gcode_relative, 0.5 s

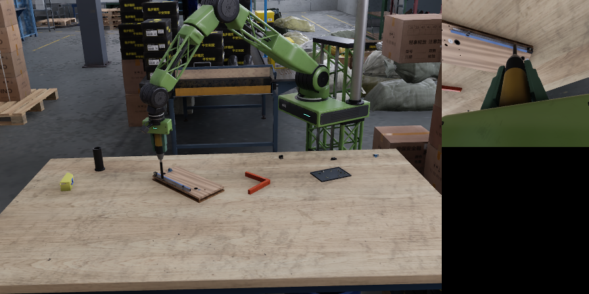R 949 164 153, -3 -5 -100, 75 -67 1, 34. Base. Camera 1456 1851 845, -39 -84 -37, -90 43 -3

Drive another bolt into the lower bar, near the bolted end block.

G91 G1 X-0.1 Y-0.3 Z1.0 A0.0 B0.0 C0.0 S23.1
